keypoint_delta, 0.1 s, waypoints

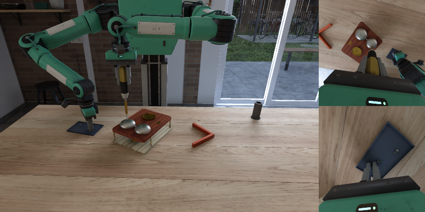R -336 522 846, 0 100 -1, -50 0 87, 7. L -144 262 781, 0 100 1, -100 0 1, 28. Base. Camera 537, 0 43 90, 100 1 0

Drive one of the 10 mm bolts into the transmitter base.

R499500500498500506505500495 L500498500528500500471500500 B500500500
